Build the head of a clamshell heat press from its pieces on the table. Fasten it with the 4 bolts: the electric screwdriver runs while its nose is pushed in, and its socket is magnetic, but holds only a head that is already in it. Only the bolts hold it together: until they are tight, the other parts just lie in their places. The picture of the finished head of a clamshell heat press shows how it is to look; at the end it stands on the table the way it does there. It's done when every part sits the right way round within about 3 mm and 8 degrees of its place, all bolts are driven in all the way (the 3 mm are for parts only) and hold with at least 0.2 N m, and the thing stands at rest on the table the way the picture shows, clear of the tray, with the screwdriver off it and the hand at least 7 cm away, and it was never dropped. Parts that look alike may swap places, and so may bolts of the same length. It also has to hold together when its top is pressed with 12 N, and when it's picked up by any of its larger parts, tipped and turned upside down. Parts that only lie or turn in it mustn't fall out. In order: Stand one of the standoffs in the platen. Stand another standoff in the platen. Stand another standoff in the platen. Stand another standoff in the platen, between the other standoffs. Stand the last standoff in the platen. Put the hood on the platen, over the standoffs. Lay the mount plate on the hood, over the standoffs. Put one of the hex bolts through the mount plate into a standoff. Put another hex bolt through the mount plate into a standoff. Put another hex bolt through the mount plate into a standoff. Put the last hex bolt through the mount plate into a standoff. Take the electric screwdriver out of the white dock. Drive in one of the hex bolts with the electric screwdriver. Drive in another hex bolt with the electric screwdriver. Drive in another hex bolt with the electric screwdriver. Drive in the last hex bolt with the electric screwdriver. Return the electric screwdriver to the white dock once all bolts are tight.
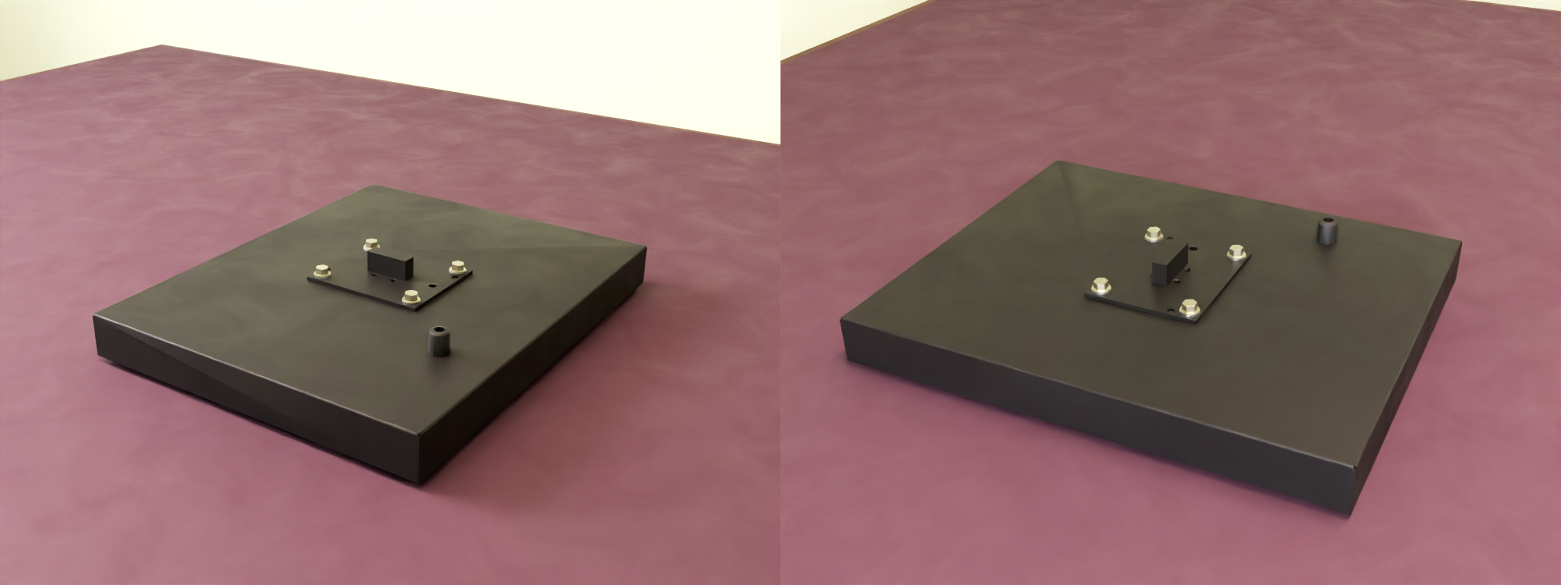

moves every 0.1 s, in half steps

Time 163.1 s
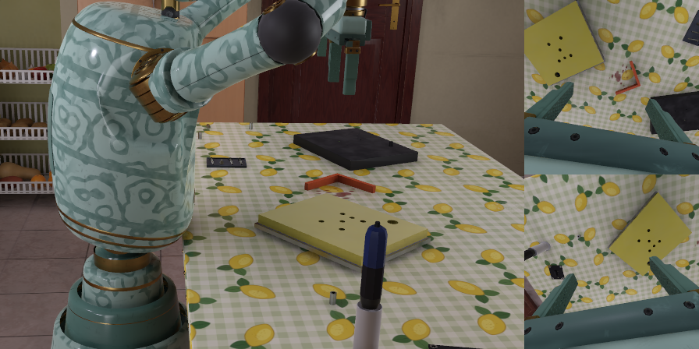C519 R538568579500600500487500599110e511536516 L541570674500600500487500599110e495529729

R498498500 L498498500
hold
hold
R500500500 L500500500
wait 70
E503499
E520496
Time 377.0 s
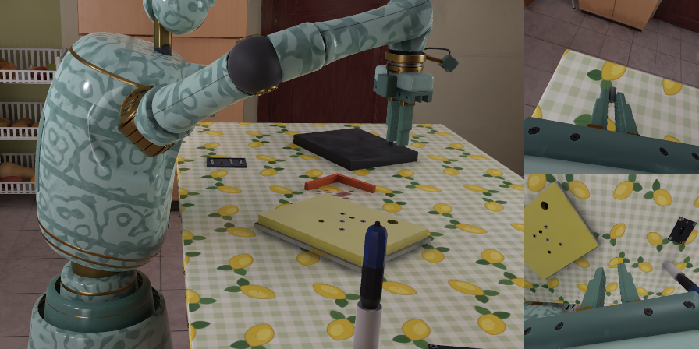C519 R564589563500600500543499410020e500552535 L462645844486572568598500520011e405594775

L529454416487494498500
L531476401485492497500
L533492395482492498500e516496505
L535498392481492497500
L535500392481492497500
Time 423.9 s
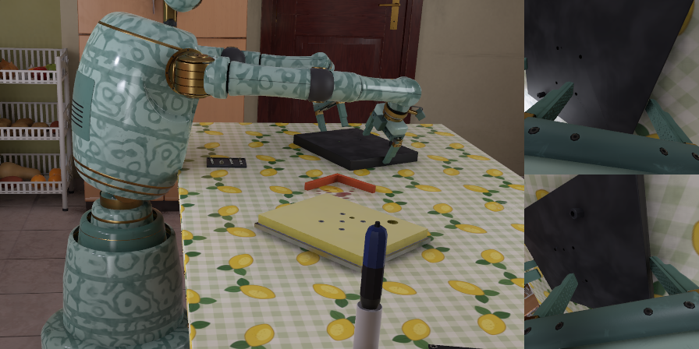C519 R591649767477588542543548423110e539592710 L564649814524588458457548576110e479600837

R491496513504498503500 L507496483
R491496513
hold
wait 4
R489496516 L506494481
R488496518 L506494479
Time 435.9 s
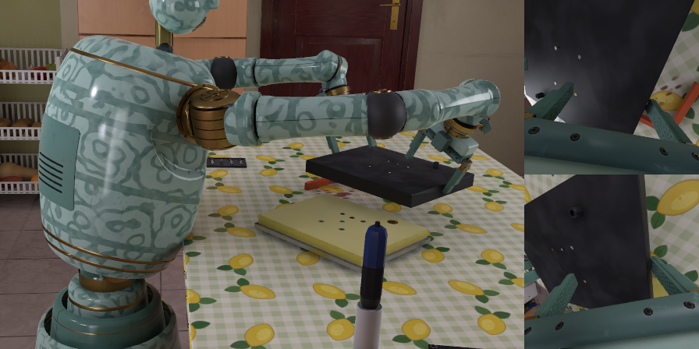C519 R599629642469589533562545436110e558580579 L562628680533589467439546564110e477590723

E399500
E424500
hold
L507494481
hold
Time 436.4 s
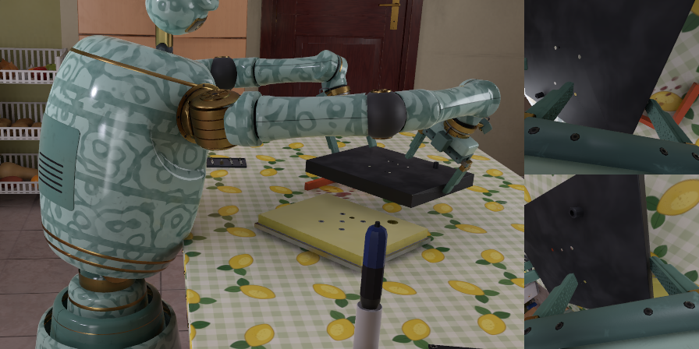C519 R599629642469589533562545436110e558580579 L562628680533589468438546564110e477590723

hold
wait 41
R481494515 L505492478
R477494509 L502494475
R472494502 L497494470
R466494493 L489494459
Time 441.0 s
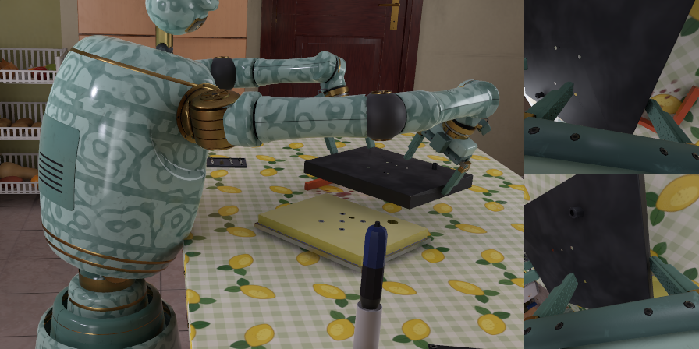C519 R598629640469589533562545436110e558580577 L561629678533589468438546564110e477590723

R459494483 L482494449
R450494470 L474494438
R445494463 L468496431
R441496458 L463496426
R439498456 L460496425
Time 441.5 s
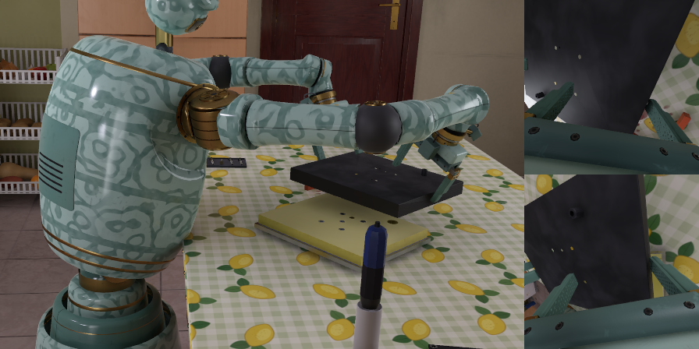C519 R588630627469589533562545436110e553582561 L551629665533589468438546564110e476589726

R439498456 L460496425
R438496455 L460496423
R438496455 L460498423
R438498455 L462498423
R438500455508496508500 L465498426492500494500
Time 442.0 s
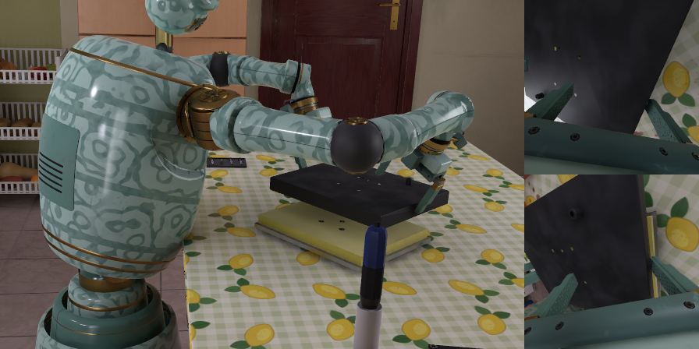C519 R577630611469589533563545436110e543586544 L539630649533589468438546564110e477587724

R439502458 L466502430
R445508465 L469508437
R454516478507498511500 L478514448490500492500
R465528491 L492524463
R474534504 L501532477
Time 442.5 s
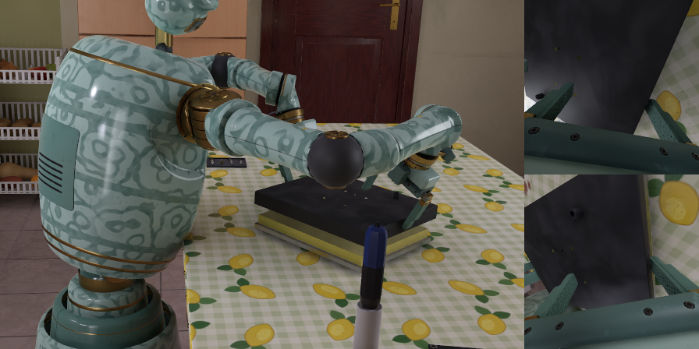C519 R569636602469589533563545437110e533590534 L531636639533589468438546563110e478587720

R479530509 L504530483
R480524511 L507524484
R482522512 L507520486
R482520512 L507518486
R482514512 L509512488
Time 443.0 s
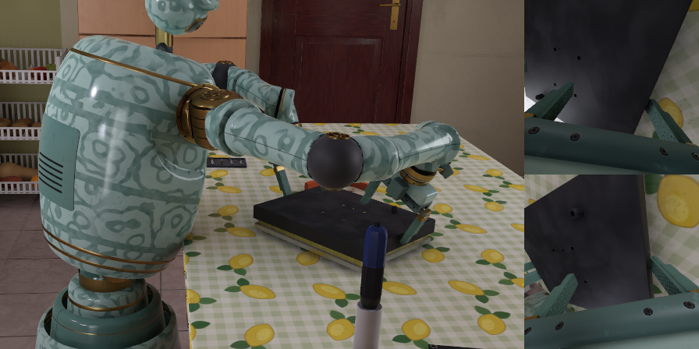C519 R569643601469589533563545437110e533590534 L531643639533589467438546563110e478593720

R482508512 L509504488
hold
hold
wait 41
R480500513 L507498486
R480504513 L508502488
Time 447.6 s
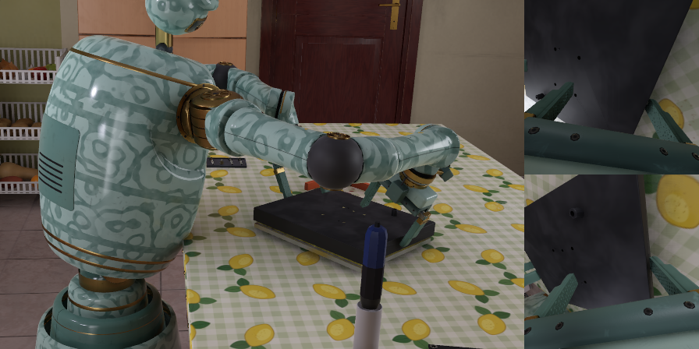C519 R569645601469589533563545437110e533590534 L531645639533589467438546563110e478594720

R480506511 L508504488
R482506510 L508504488
R482508512 L508504488
R482510512 L508506490
R484508512 L508506490
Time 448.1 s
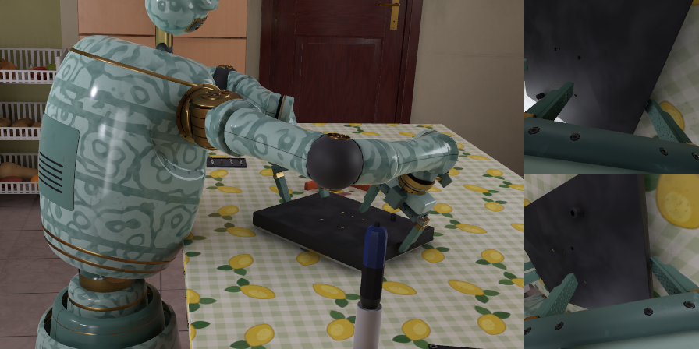C519 R569648601468589533563546437110e533591534 L531648639533588467438547563110e478596720

R484504512 L508504488
R484502512
hold
L508498488
hold
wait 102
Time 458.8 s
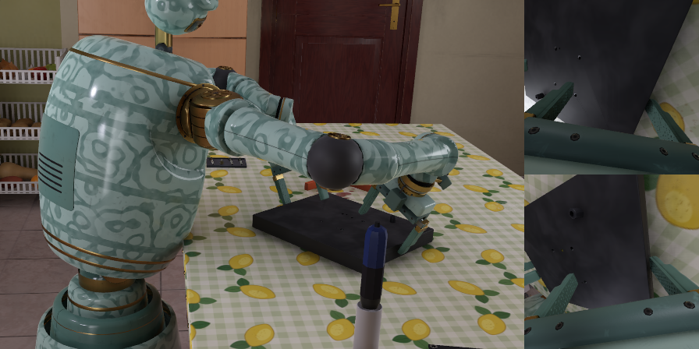C519 R569649601468589533563546437110e533591534 L531648639533588467438547563110e478596720

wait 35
R486498511 L508496490
R486496511 L508494490492502494500
hold
R485498514 L508496492
R485500514
L508498490
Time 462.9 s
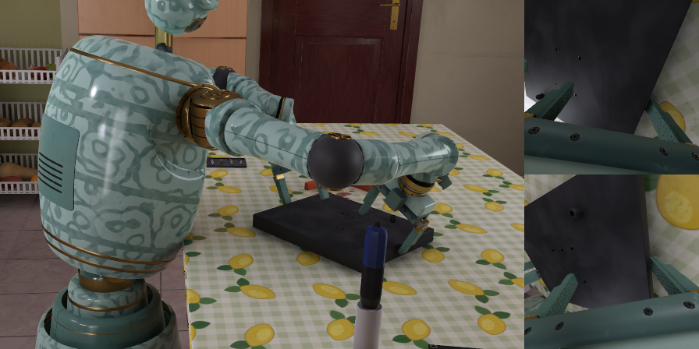C519 R569649601468589533563546437110e533591534 L531648639533588467439547564110e478596721

R484502512 L508498490
hold
hold
R484500512508500508500
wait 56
R486500511
R488500509 L506498490
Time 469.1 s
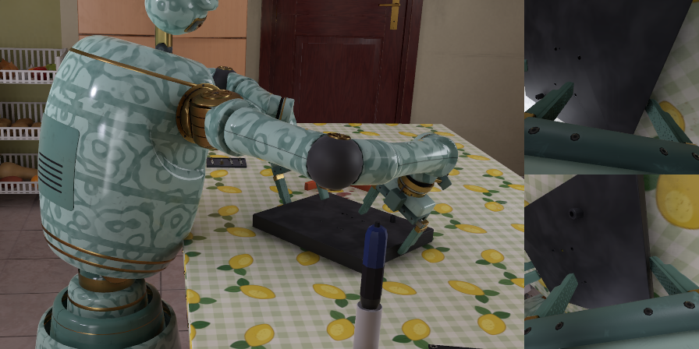C519 R569649601468589533562546437110e533591534 L531648639533588467439547564110e478596721

R490498509 L505496493
R493498506 L501496496
R496496501 L500494498
R502496498 L495492503
R505496495 L492490508
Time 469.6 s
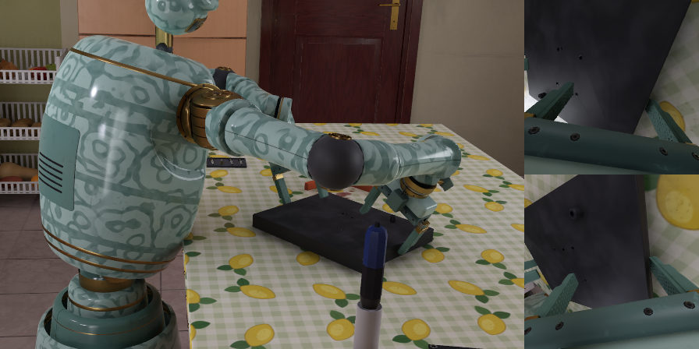C519 R569648601466587535561549438108e533591534 L531648640534587465440549563110e477597722

R506488490 L492482508
R506478490 L493470506
R506464492500500500500 L493458504
R507452494 L493454506
R505448495 L493456506
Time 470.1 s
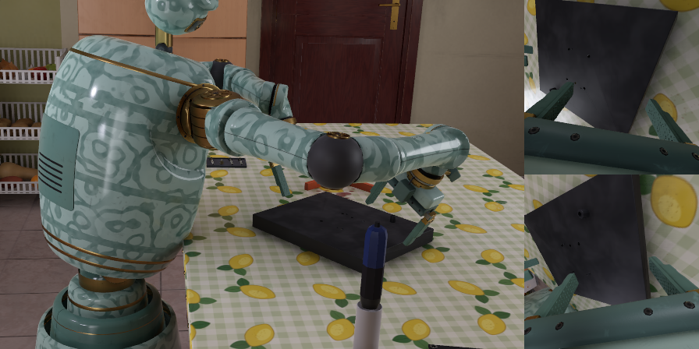C519 R571641599466587536561550438108e533590534 L529639642535586464440550562110e476591725

R503454495 L495464503
R503468495 L497474503
R502480498 L498484502
L498492500
hold
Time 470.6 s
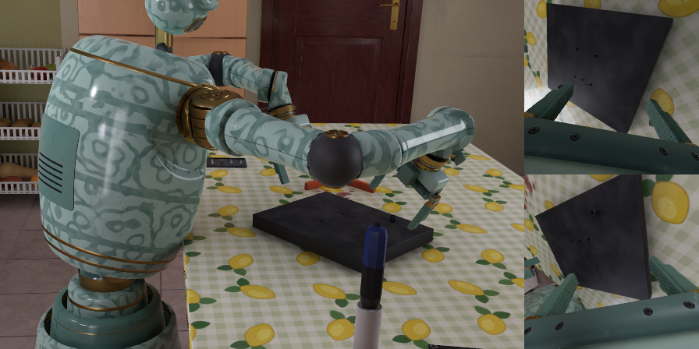C519 R572633598466587536561550438108e533589534 L528633642535586464440550562110e475587726

hold
hold
R500498498
hold
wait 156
R498494500
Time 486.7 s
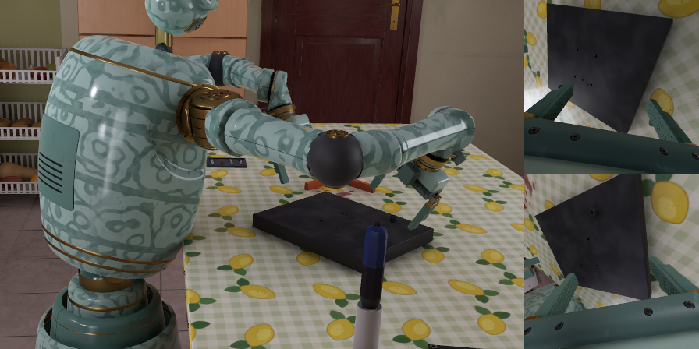C519 R572633598465587536561550438108e533589534 L528633642535586464440550562110e475587726

R498484500
R498468500
R498452500
R498432500
R500416502
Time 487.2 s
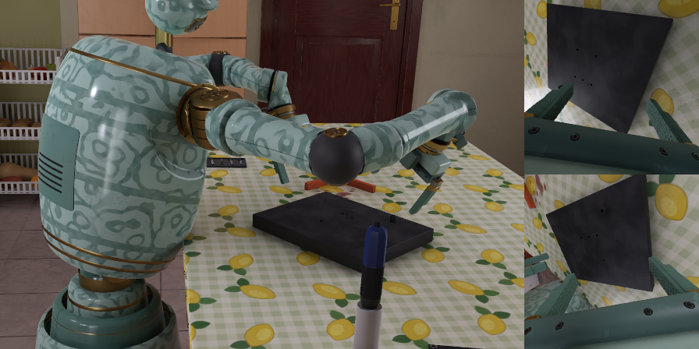C519 R572622598466587536561550438108e534588535 L528633642535586464440550562110e475587726

R498414502
R498418500
R498432500
R500446500
R500462500
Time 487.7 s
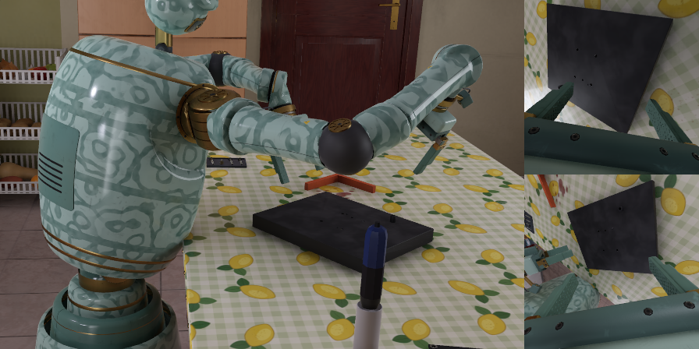C519 R572602598466587536561550438108e538585539 L528633642535586464440550562110e475587726

R498476500
R498488500
hold
hold
hold
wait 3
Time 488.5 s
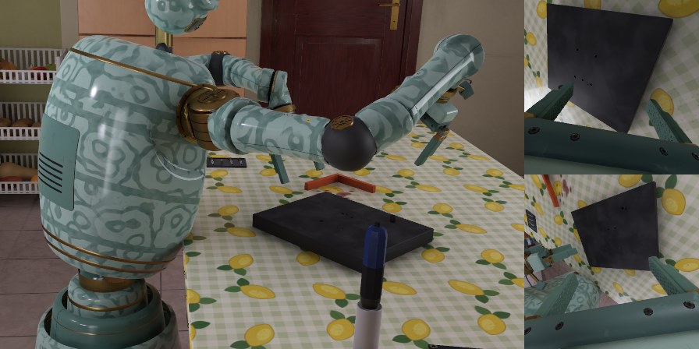C519 R572599598465587536561550438108e539584540 L528633642535586464440550562110e475587726

B498497498
B496493495
R499498496 B493488492
B489482489
B485477486
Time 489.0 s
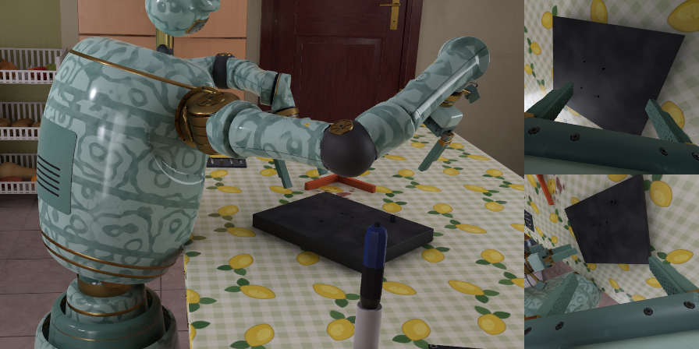C519 R572599587466587536559550436108e538584531 L529633632534586463442551564110e479587719

B483472483
B481469481
R499500498 B478466479
B476463477
B476462476
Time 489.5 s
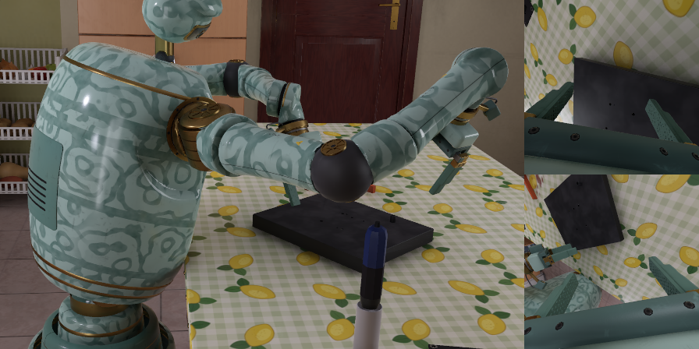C519 R571599552469587539554550432108e532584502 L532633601531586460447550568110e488587693

B475461475
B475460475
B476461476
B477463477
B478465478
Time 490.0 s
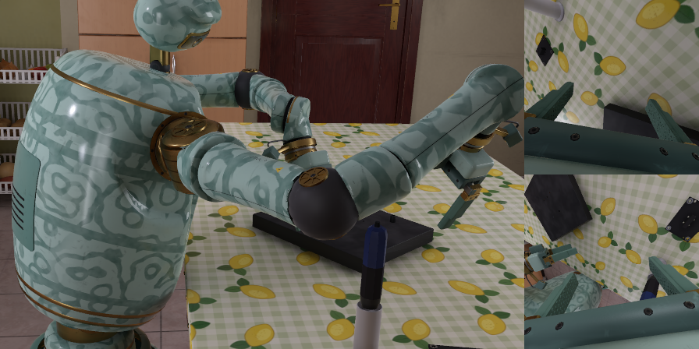C519 R566599514473587542547550427108e523584466 L532633566527586458453550573110e496587661

B480469480
B482471482
B485476485
B488481488
B491486492
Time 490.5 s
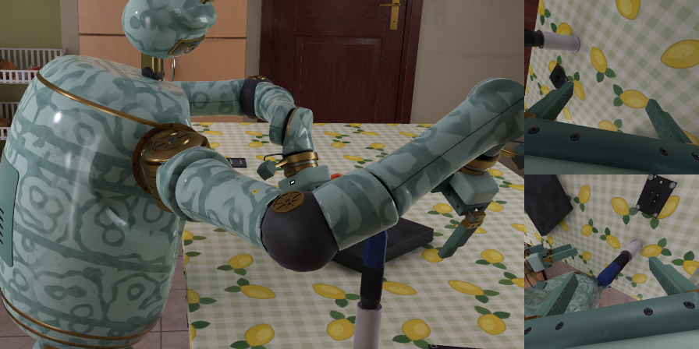C519 R561599490476587544543550425108e514584443 L530633544525586456458550575110e500587640

B494491495
hold
hold
hold
hold
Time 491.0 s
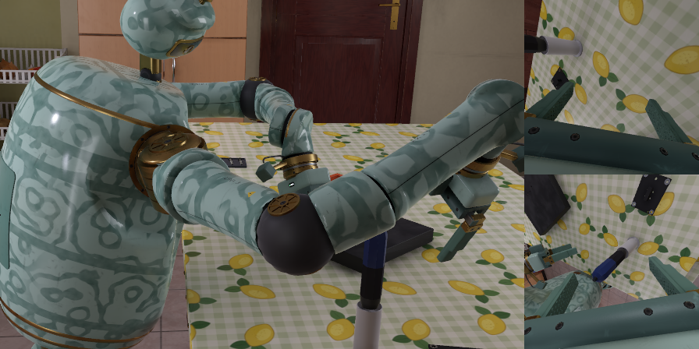C519 R560599487476587543543550424108e513584440 L529633542525586456458550576110e500587636

hold
hold
hold
hold
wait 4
E507500
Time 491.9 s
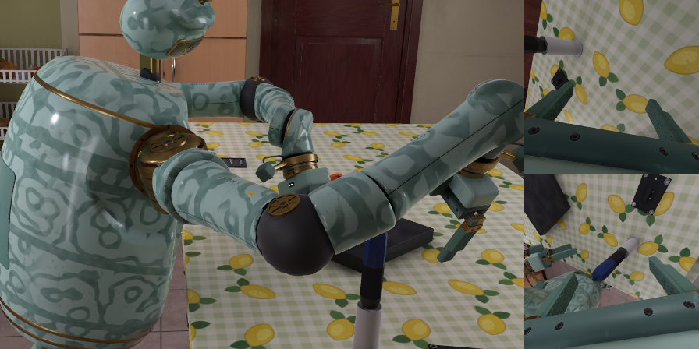C519 R560599487476587544543550425108e513584440 L529633542525586456458550576110e500587636

E529500
E561500
E591500
E609500
E608500
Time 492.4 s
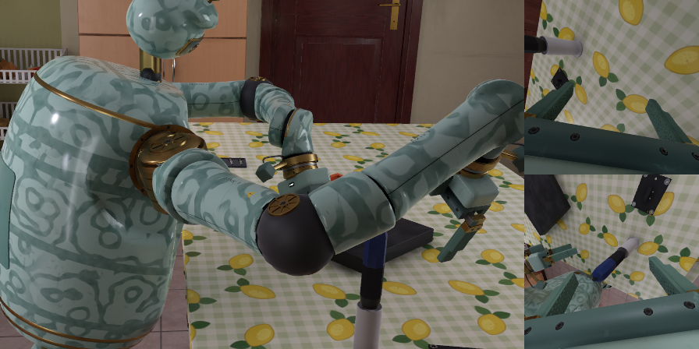C519 R560599487476587544543550425108e513584440 L529633542525586456458550576110e500587636

E589500
E556500
hold
hold
hold
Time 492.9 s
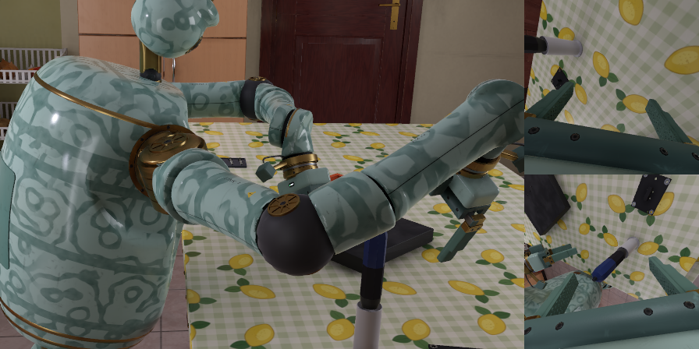C519 R560599487476587544543550424108e513584440 L529633542525586456458550576110e500587636

hold
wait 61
R502502502498502500500 L498492500
R504508503496504497497 L498482500
R509520506494508497507 L497464504
R515530509491514494495 L498446510
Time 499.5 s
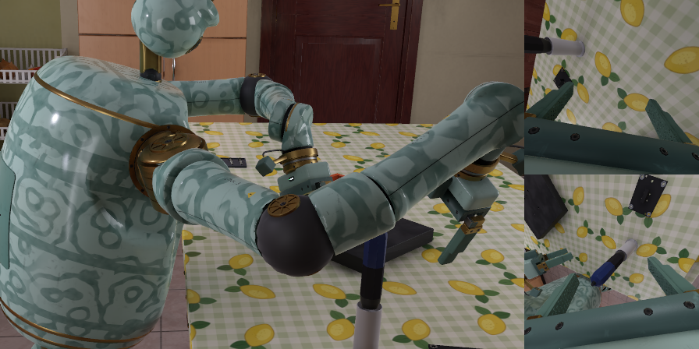C519 R561602488478588542541547422105e513585440 L529629542525586456458550576110e500584637

R520540512485518493500 L495440532504504503500
R526550513481522491489 L490440557506506503500
R530554515479524490500 L491452580508508503500
R530556515479526492494 L488466593509510506500
R530558515479526494500 L487476599509510506500
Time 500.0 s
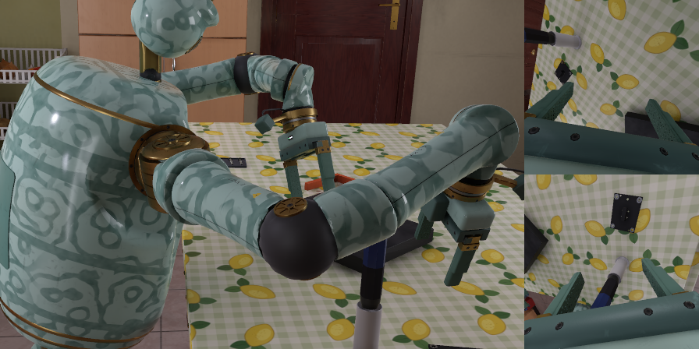C519 R569616492492595529525530408088e514586440 L527615559520589459461545580110e495575649

R530558515479526494494 L489478604509510506500
R530558515479526494500 L487478603509512506500e459496564
R530558513476526496496 L487478601512512504500
R526556513478524498500 L487478603512510504500
R522552512482522499497 L485480603511510506500
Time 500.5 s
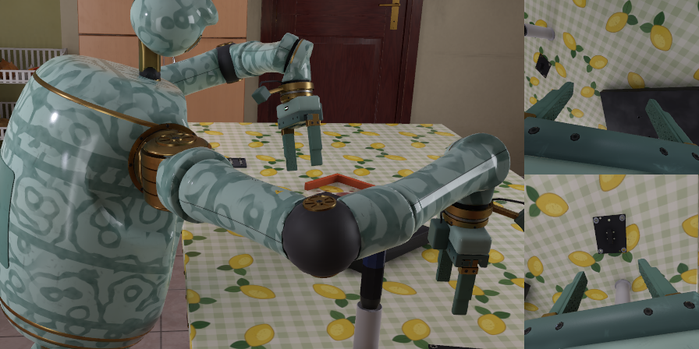C519 R577632496499600509503509400078e521587446 L524609587513593466468537587110e483573667

R517546509484518499500 L485480603512510504500
R513540506488514498500 L486482605512510504500e452498547
R507528505492508499500 L488486606512510504500
R504520503 L488490608512510504500
R500508500 L486494607512512504500
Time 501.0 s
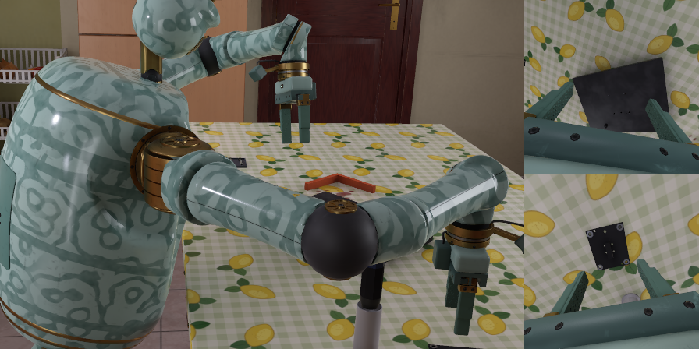C519 R581642497500600499492499400075e526590450 L521604615508596473476528593110e469572680

L486498605512512504500
L488500606512510504500
L488502608512510504500
L488502608512510502500
L488502609512510502500
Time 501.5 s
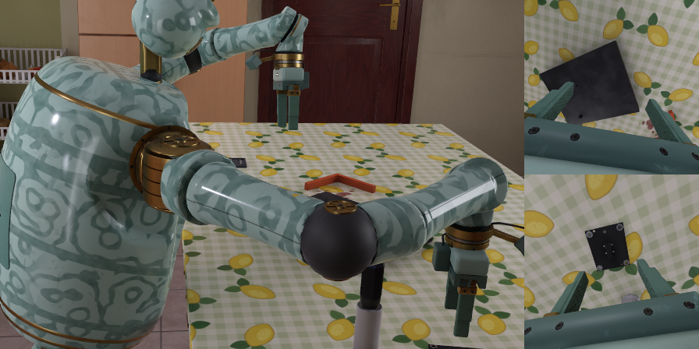C519 R580642497500600499492499400075e526590450 L517604644503598482485518597110e456573687

L488502608512510502500
L488500609514510502500
L486500607514510502500e474510512
Re500492500 L486500605512510502500
L489500600512510500500
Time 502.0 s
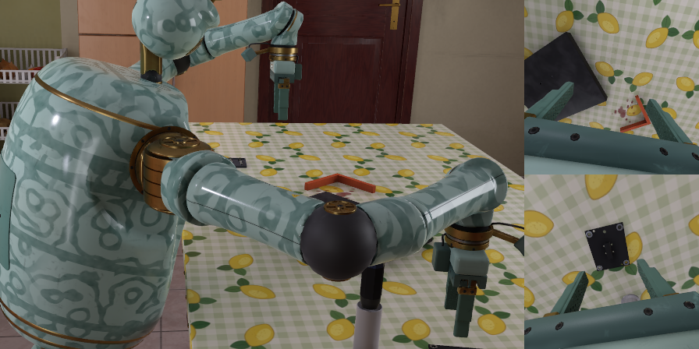C519 R580642497500600499492499400075e526589450 L514604672500600492495508600110e448575691

L489498591512510500500e481496505
L491500576510508502500
R500500500 L494500560508504501500e490492500
L495500544506502501500
L493498527504502499500
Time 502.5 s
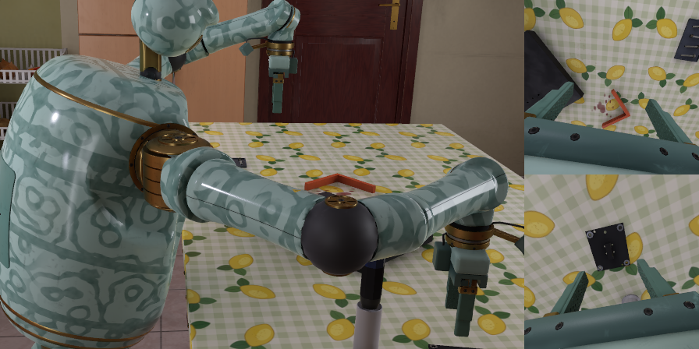C519 R580642497500600500492500400075e526588450 L512604691500600499501501600110e445573691

L498502514
hold
hold
hold
hold
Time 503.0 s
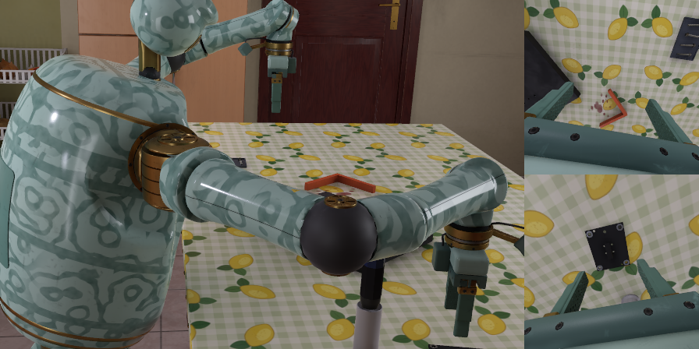C519 R580642497500600499492499400075e526588450 L512604693500600500501500600110e444574692

hold
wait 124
R500500500500500500490
R502508500
R506520499500500500470
R510532500
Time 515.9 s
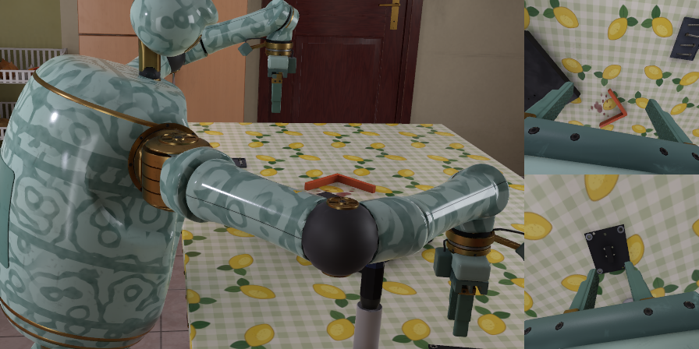C519 R582646497500600499492499400040e526589450 L512604693500600500501500600110e444574692

R512540500500500500491
R510538500
R506530499500500498497
R504526501
R502524500
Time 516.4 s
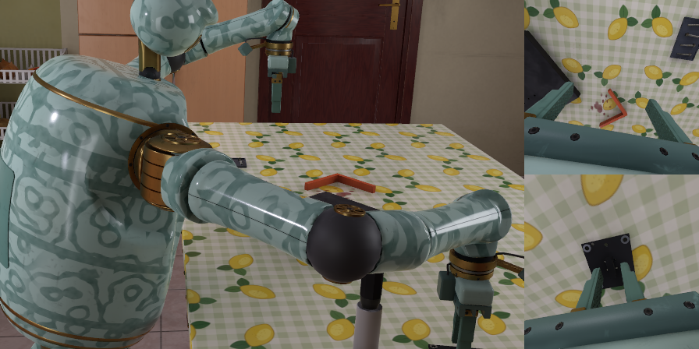C519 R584655498500600499492499400028e528592452 L512604693500600500501500600110e444574692

R500520500
R500514500
R500506500
hold
hold
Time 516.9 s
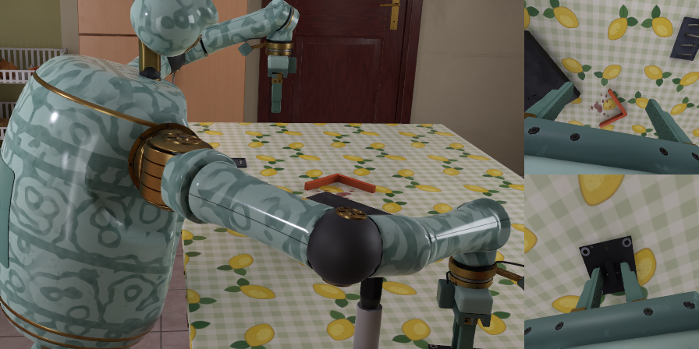C519 R584658498500600499492499400028e528593452 L512604693500600500501500600110e444574692

R498498500500500500472
hold
hold
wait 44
R498496500
R498488500
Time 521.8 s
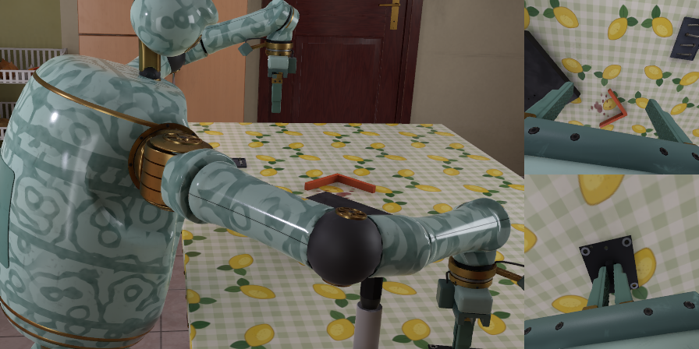C519 R584658498500600499492499400009e528593452 L512604693500600500501500600110e444574692

R500472500500498500500
R500450500500496500500
R498430500500494500500
R498412500500492500500
R498398500500490500500
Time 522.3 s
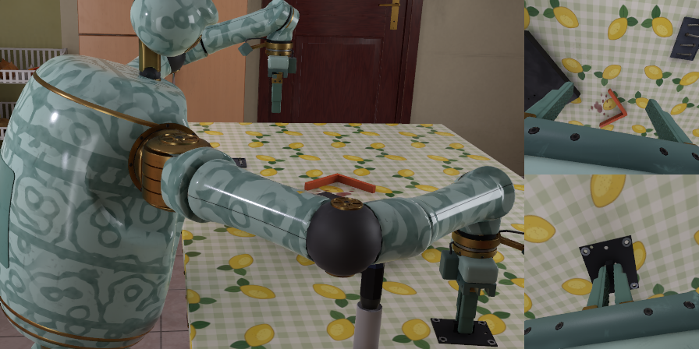C519 R584643498501600500496500400009e528589451 L512604693500600500501500600110e444574692

R500392500500490502500
R500390500500490502500
R498390502500490500500
R497390508500490500500
R492392521500488500500
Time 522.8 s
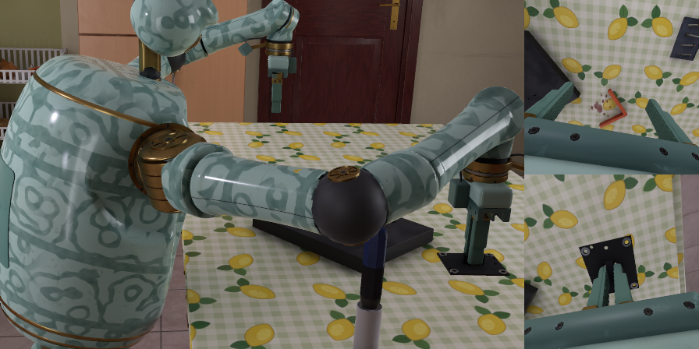C519 R584614498500600500506500400009e529579454 L512604693500600500501500600110e444574692

R489400539498486500500
R484412558498486500500
R479432576500486500500e519448546
R475456591500486500500
R471476601500488500500
